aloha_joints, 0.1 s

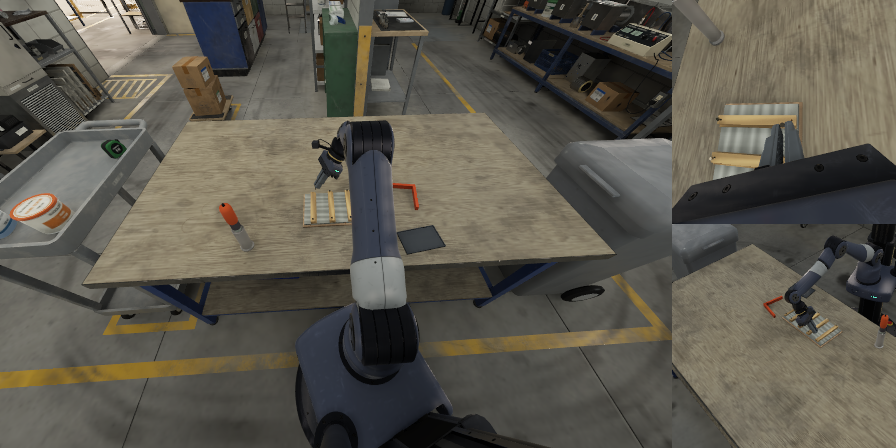R joints 21 64 48 33 83 -114, 639 -90 77, 1 57 -82, 100 -8 -4, 6. Torso joints 430. Base. Camera 9 122 688, 55 -25 -80, -42 -91 0
[0.362, 1.113, 0.837, 0.574, 1.440, -1.995, 0.06, 0.430, 0.000, 0.000, 0.000]

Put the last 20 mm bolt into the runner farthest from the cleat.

[0.337, 1.147, 0.803, 0.567, 1.426, -2.033, 0.00, 0.430, 0.000, 0.000, 0.000]
